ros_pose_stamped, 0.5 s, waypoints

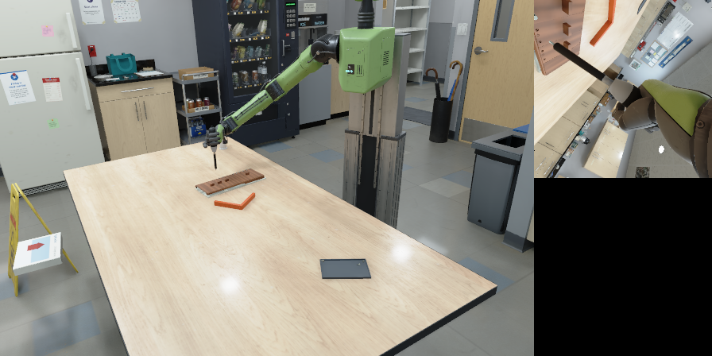R 455 -592 209, 91 -42 -3, 41 91 -2, 0, tips 35 64 102, 20 38 67, 5 37 66, -10 35 60. Base. Camera 1657 737 778, -72 -57 -40, -61 79 -4
pose: {position: {x: 0.4546, y: -0.5915, z: 0.2087}, orientation: {x: 0.145, y: 0.704, z: -0.155, w: 0.677}}
gripper: {position: 0.0000}
thumb: {thumb_x: 0.0347, thumb_y: 0.0645, thumb_z: 0.1021}
index: {index_x: 0.0201, index_y: 0.0379, index_z: 0.0670}
middle: {middle_x: 0.0055, middle_y: 0.0371, middle_z: 0.0663}
ring: {ring_x: -0.0097, ring_y: 0.0351, ring_z: 0.0597}
base: {forward: 0.0000, left: 0.0000, turn_left: 0.000}

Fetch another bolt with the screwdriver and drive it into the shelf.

pose: {position: {x: 0.4584, y: -0.5860, z: 0.2103}, orientation: {x: 0.141, y: 0.705, z: -0.152, w: 0.678}}
thumb: {thumb_x: 0.0347, thumb_y: 0.0652, thumb_z: 0.1015}
index: {index_x: 0.0210, index_y: 0.0448, index_z: 0.0590}
middle: {middle_x: 0.0052, middle_y: 0.0470, middle_z: 0.0603}
ring: {ring_x: -0.0098, ring_y: 0.0440, ring_z: 0.0530}
base: {forward: 0.0000, left: 0.0000, turn_left: 0.001}
